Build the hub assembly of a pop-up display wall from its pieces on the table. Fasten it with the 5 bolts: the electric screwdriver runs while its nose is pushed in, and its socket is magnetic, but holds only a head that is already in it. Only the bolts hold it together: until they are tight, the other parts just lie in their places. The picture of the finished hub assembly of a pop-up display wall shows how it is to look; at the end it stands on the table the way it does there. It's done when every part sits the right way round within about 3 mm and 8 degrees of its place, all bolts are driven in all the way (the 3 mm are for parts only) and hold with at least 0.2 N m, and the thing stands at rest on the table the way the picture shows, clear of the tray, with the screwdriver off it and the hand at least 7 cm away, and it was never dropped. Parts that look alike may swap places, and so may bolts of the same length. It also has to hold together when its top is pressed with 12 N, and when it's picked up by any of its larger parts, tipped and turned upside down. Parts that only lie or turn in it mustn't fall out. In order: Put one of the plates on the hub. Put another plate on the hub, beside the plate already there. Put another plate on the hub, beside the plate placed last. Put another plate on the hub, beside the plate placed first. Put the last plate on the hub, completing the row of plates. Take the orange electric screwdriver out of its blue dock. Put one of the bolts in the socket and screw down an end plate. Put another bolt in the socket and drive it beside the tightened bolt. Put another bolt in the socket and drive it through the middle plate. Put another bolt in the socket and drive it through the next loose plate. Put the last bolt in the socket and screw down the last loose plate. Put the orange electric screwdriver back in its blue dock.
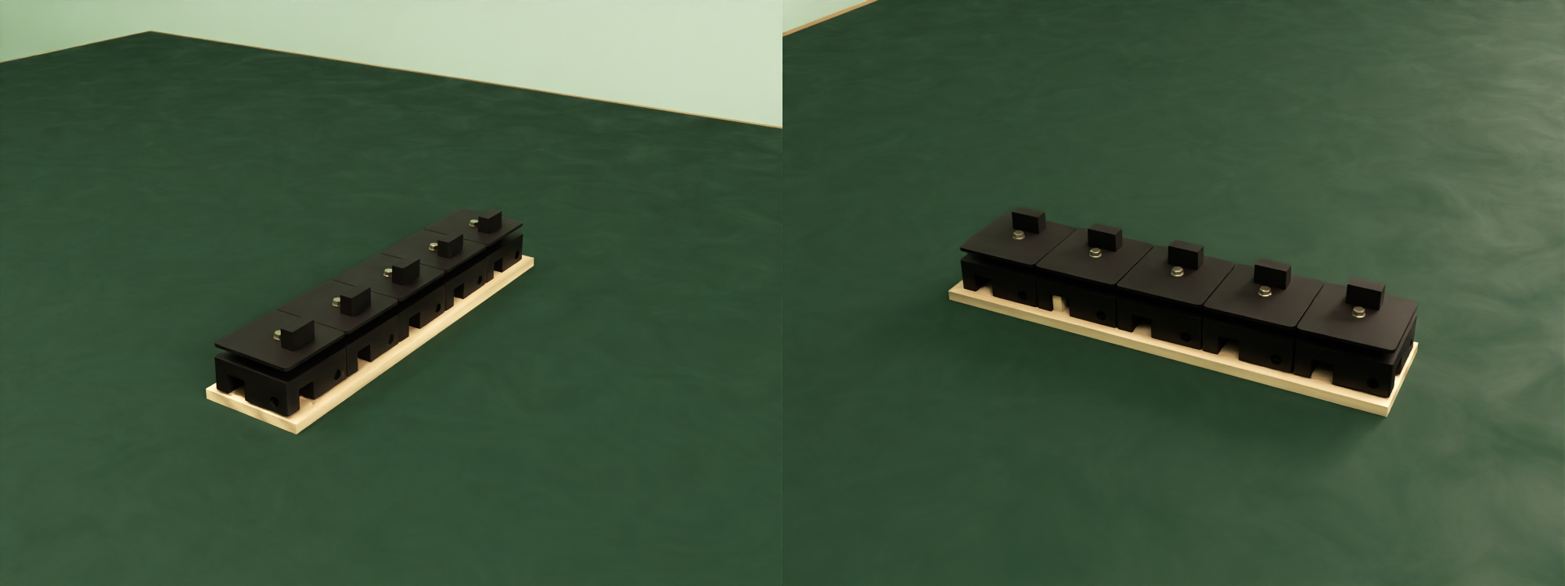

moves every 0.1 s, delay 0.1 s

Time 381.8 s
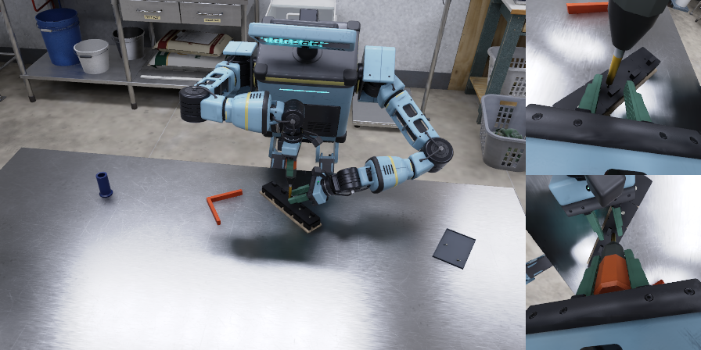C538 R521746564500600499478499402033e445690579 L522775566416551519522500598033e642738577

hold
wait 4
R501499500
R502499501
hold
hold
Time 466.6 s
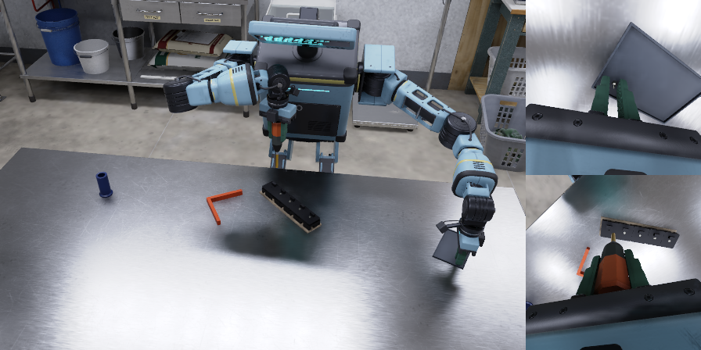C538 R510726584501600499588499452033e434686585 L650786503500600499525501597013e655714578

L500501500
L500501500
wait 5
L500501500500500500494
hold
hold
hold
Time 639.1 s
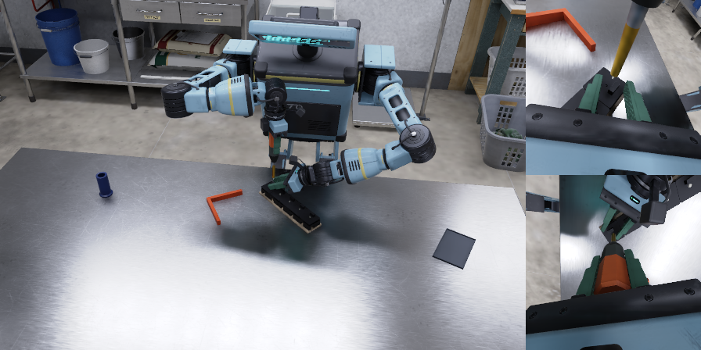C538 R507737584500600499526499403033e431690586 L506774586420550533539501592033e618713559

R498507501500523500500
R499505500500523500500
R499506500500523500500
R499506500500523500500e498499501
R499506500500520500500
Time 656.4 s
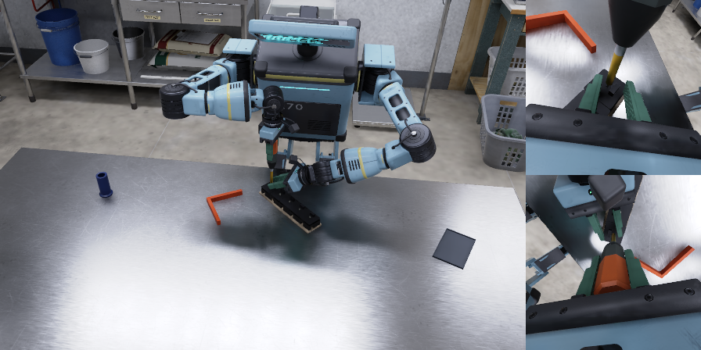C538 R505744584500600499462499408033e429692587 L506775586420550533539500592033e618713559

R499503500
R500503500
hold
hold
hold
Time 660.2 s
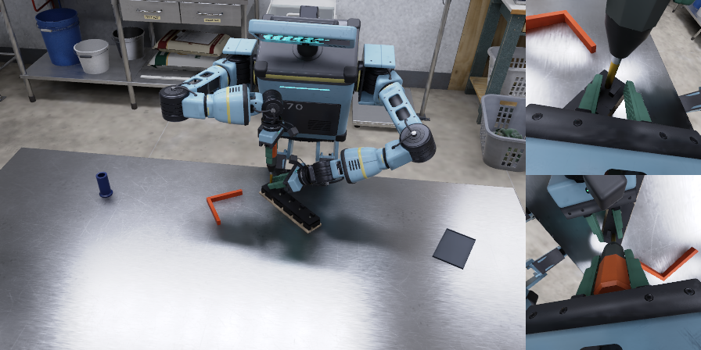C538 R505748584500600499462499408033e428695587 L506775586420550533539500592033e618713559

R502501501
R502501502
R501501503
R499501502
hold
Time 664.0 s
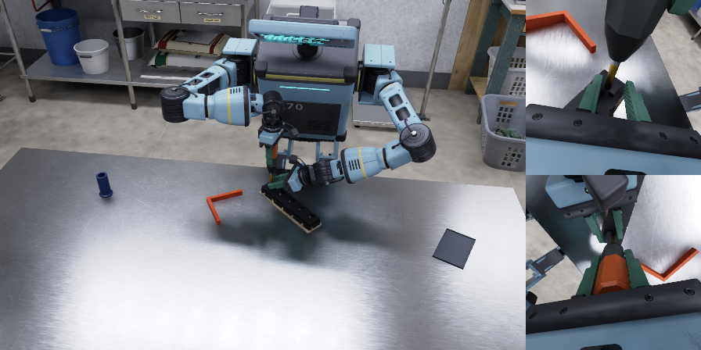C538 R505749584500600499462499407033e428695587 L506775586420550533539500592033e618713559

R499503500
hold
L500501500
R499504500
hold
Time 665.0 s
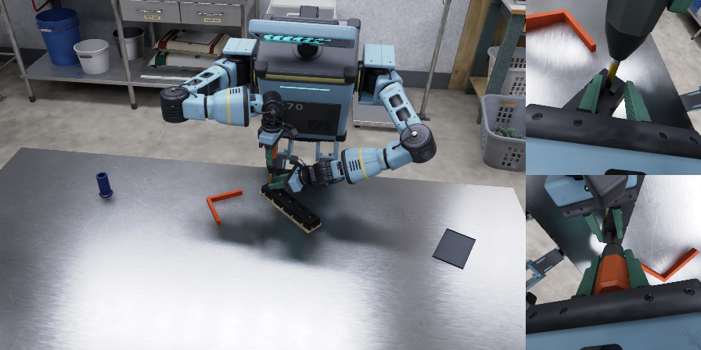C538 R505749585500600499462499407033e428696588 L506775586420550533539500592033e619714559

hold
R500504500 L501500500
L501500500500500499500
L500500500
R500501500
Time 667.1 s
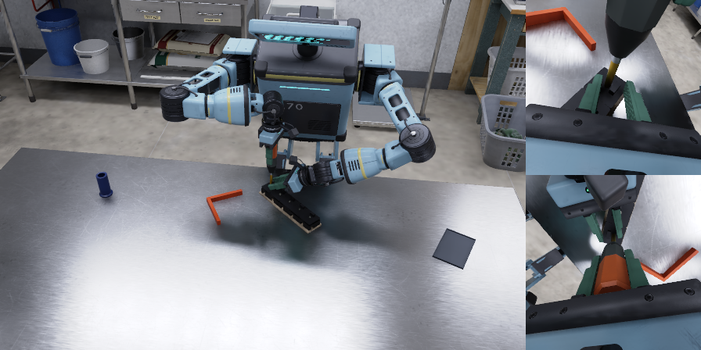C538 R505749585500600499462499407033e428694587 L506776586420551533539500592033e618713559

R500499500 L500500500
hold
hold
hold
hold
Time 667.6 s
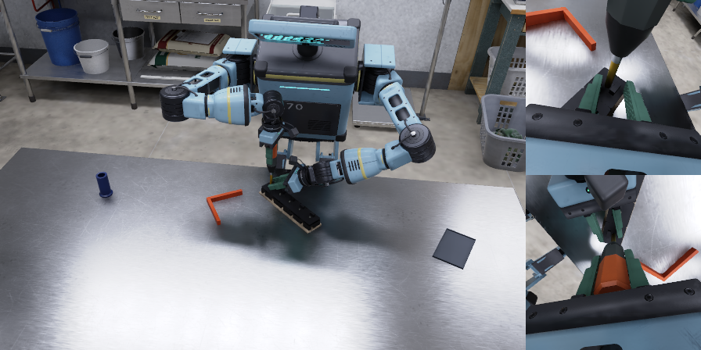C538 R505748585500600499462499408033e428694587 L506776586420551533539500592033e618713559

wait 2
R500499500
R500497500
R500495500
R500493500
R500492500
R500491500
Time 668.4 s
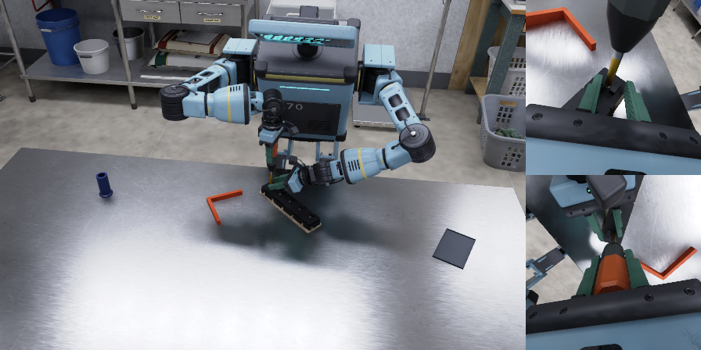C538 R505746585500600499462499408033e428693587 L506776586421551533539500592033e618713559

R500490500
R500490500
R500490500 L500498500
R500491499 L500496500
R500494499 L500496500
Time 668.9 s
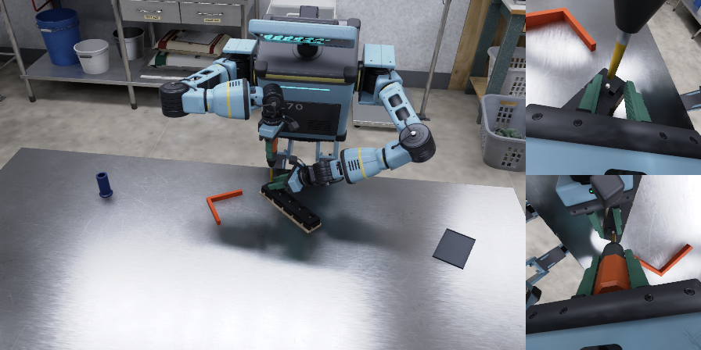C538 R505742584500600499462499408033e428691588 L506775586420551533539500592033e618713559

R500497500
hold
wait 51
R500495500 L503498499
R500489501 L506494497
R494481501500502500500 L514487494
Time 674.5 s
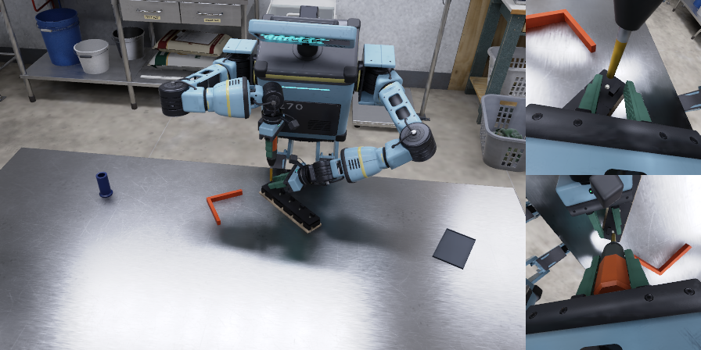C538 R505740584500600499462499408033e428689588 L507774586421551533539500592033e619711559

R485474500500506500500 L523481490
R471476500500512500500 L531479485497501501500
R458484500500517500500 L538481480493504502500
R449492499500520500500e459499541 L542485478489507503500
R446498499500521501500 L544489478488508504500
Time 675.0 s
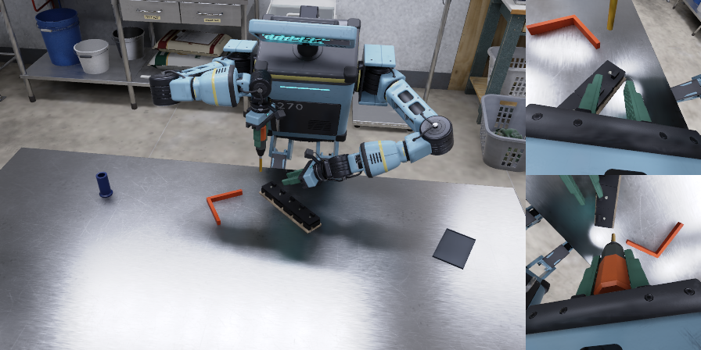C538 R493730584500600499447499415033e418686597 L520765579421551533541505591033e636709564

R446500500500521501500 L545492478487509503500e537501525
R448499500500522500500 L544494476487509502500
R447498502500522500500 L543496476487508499500
R445498504500521501500 L546498477488507495500
R446498503500521501500 L547497477488506491500e518481514
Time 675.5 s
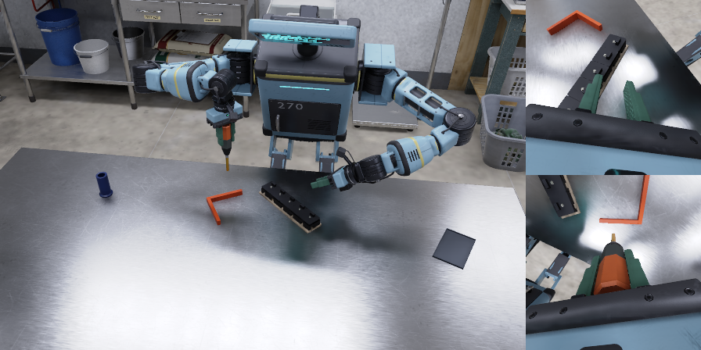C538 R461729585500600499416499446033e397690629 L547761565425558531555529579033e657707579

R446498501500522500500 L548498476487506487500
R446498498500522500500 L548498476487505483500
R446499497500521501500 L547498476488504479500
R447501497500521501500 L548498475488503476500
R447501498500521500500 L550497473488502473500e500478501
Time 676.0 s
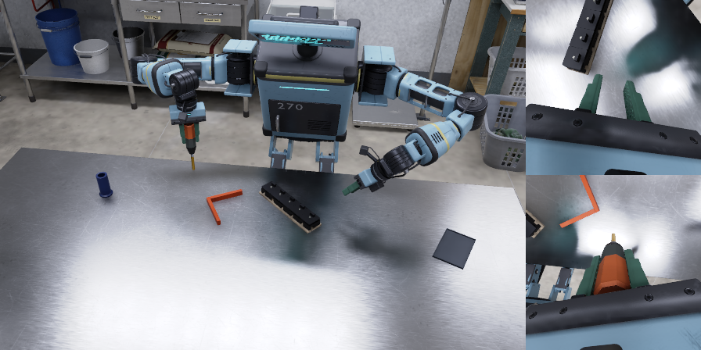C538 R431729585499600500401499485033e392694649 L573759553448583521570527566033e663697585

R448500500500521500500 L548496473488501473500
R449499500500521501500 L544495474489501475500
R448500500500521501500 L537496478491500478500
R447498500500521501500 L529496483493500482500
R447498501500522500500 L521498489495500487500
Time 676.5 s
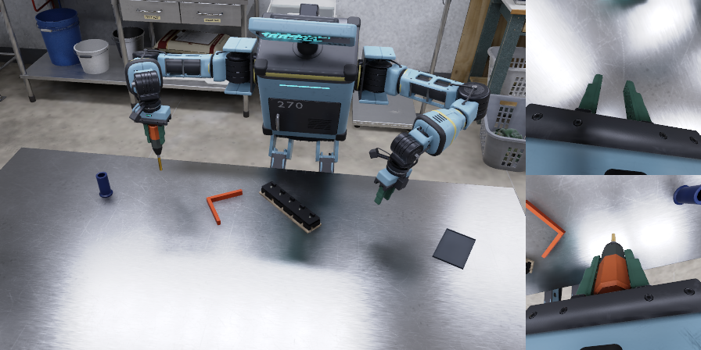C538 R403730585499600500403499525033e392694659 L597757540489599504579506561033e662690584

R448498502500522500500 L513499493496500492500e498493499
R447498501500521501500e500503497 L506499496498500496500
R445499499500521501500 L502500499e499497499
R449501499500520500500e500504487
R455497498499518501500
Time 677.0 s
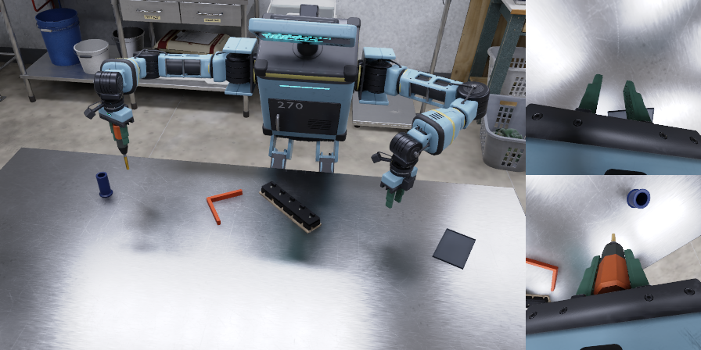C538 R373729586500600501421499561033e392694657 L602756538500600500579500561033e662688584

R463500499500515501500
R472498498500511501500
R480500499500508501500
R487500498500506501500
R493499498
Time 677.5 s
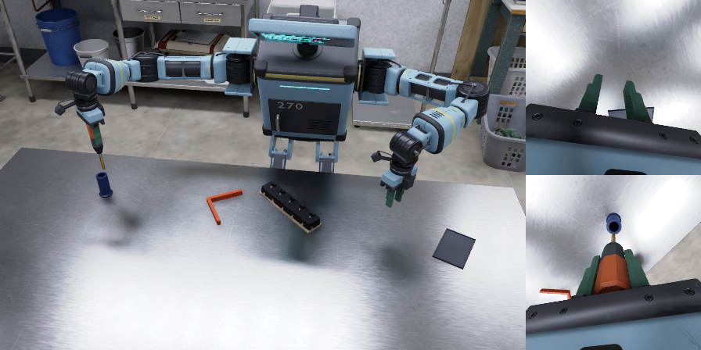C538 R357730586499600501437499577033e392694651 L602756538500600500579500561033e662689584

R498498498500501500500
R500498499
hold
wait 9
R500500500
R500504500
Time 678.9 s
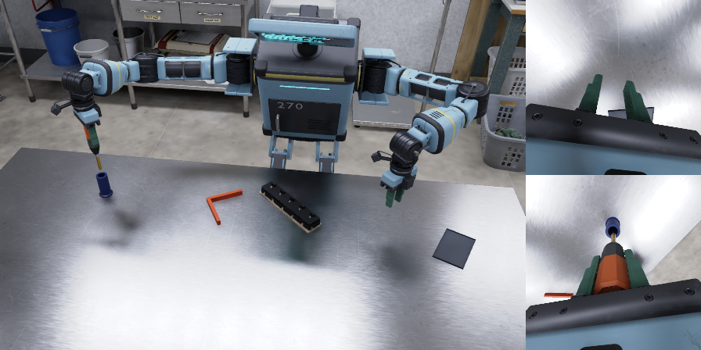C538 R356730585499600501439499579033e392694650 L602756538500600500579500561033e662689584

R500510500
R499519500
R500528500
R501531500
R501529500
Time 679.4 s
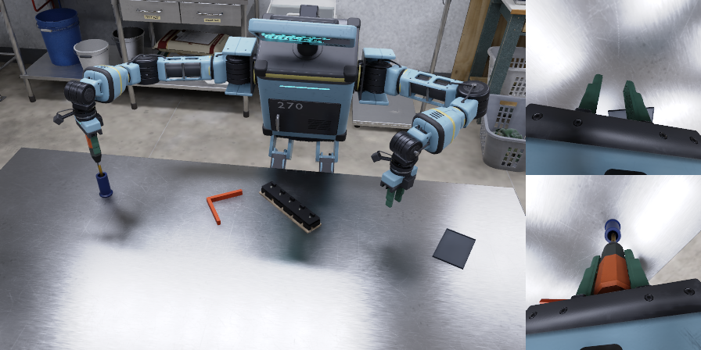C538 R355742585499600501439499579033e392696652 L602756538500600500579500561033e662689584

R501525500
R500522500
R500517500
R500513500
R500509500
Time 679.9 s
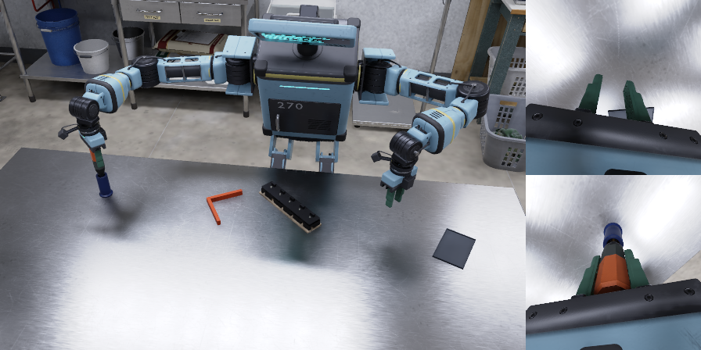C538 R356753585499600501439499579033e392698653 L602756538500600500579500561033e662689584

R500506500
hold
R501500500
hold
R501499500500500500500
hold
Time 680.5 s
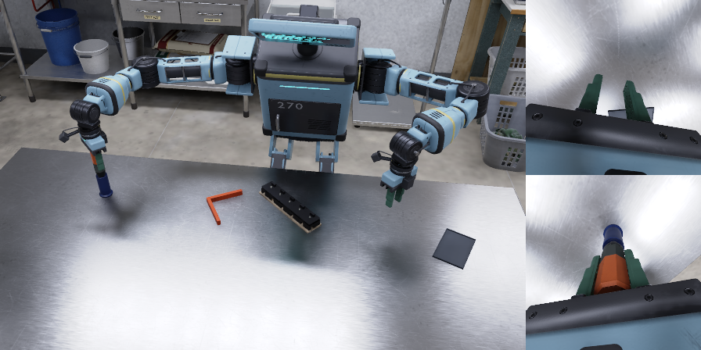C538 R355755585499600501439499579033e392698652 L602756538500600500579500561033e662689584

hold
hold
hold
hold
R501500500500500500537
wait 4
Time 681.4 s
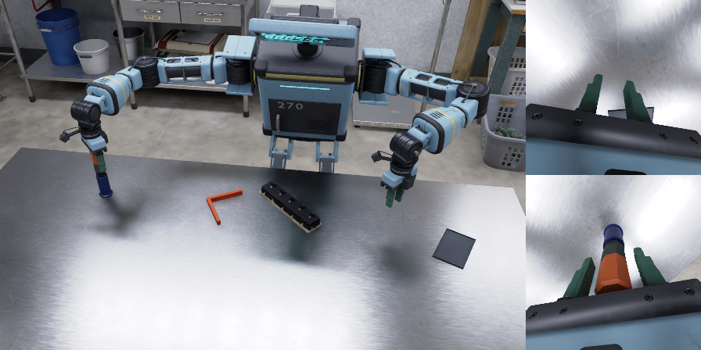C538 R356755585498600501439498579065e392698653 L602756538500600500579500561033e662689584

hold
hold
R500497500
R500492501
R500481501
R500469500
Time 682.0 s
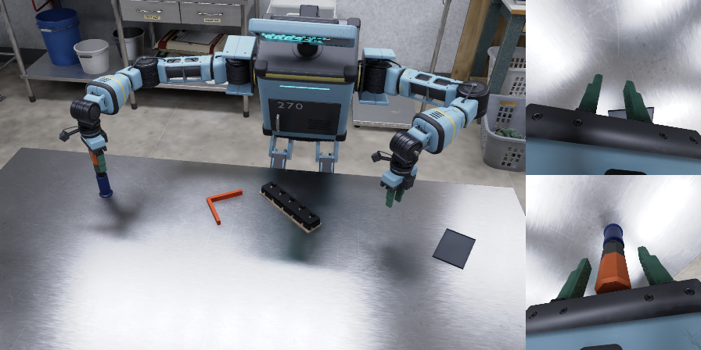C538 R356753585499600501439498579070e392698653 L602756538500600500579500561033e662689584

R501464499
R501465499
R500470500
R500476500
R500482500
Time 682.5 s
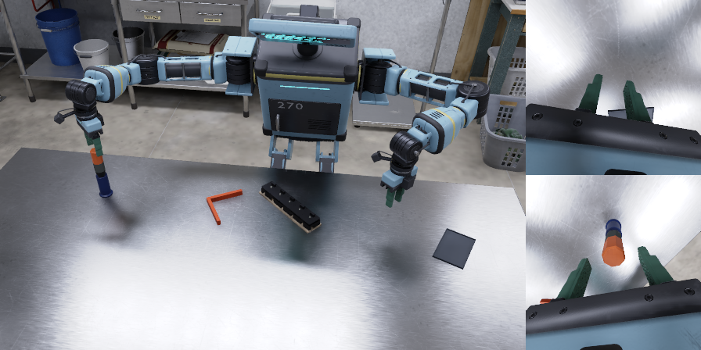C538 R356736585499600501439499579070e392696651 L602756538500600500579500561033e662689584

R500489500
R500495500
hold
hold
R500500500
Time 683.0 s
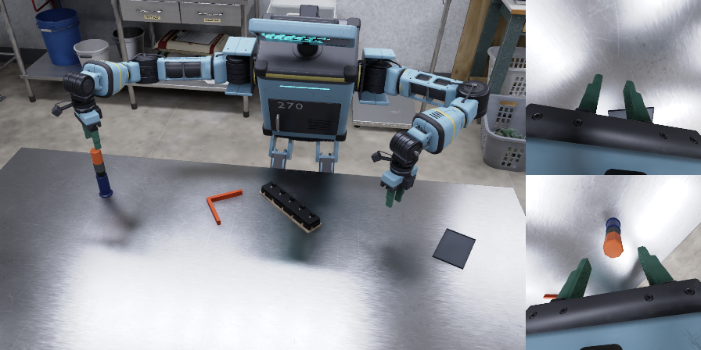C538 R356731585499600501439499579070e392695650 L602756538500600500579500561033e662689584

hold
hold
hold
hold
hold
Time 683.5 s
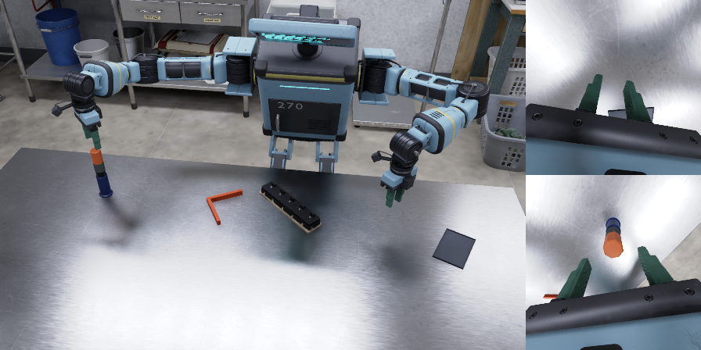C538 R356731585499600501439499579070e392695650 L602756538500600500579500561033e662689584

hold
hold
hold
hold
hold
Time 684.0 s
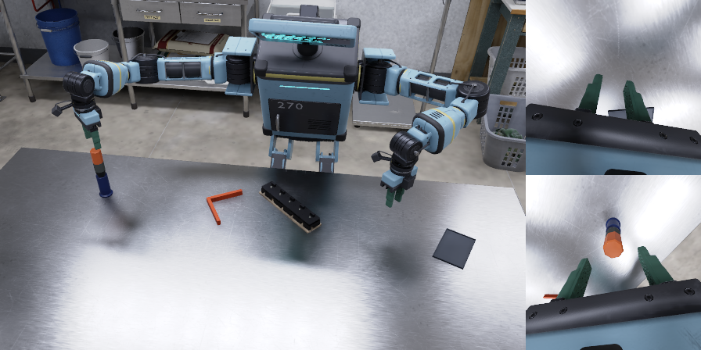C538 R356731585499600501439499579070e392695650 L602756538500600500579500561033e662689584

done
